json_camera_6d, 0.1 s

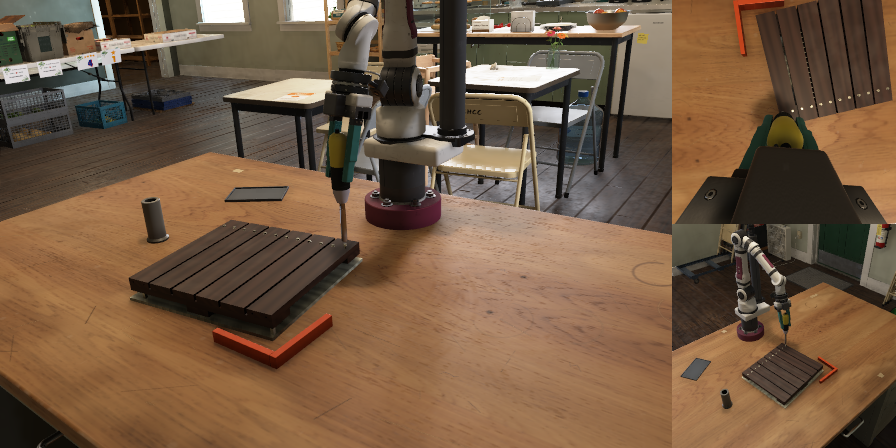R 6 -89 1034, -12 97 23, -66 -25 71, 33. Camera 506, -7 -92 -38
{"arm": {"position": [0.006, -0.089, 1.034], "rotation": [-0.738, 0.068, -0.672, -0.665, -0.247, 0.705], "gripper": 0.033}}

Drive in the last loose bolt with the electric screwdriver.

{"arm": {"position": [0.006, -0.090, 1.034], "rotation": [-0.739, 0.067, -0.671, -0.664, -0.245, 0.706], "gripper": 0.000}}
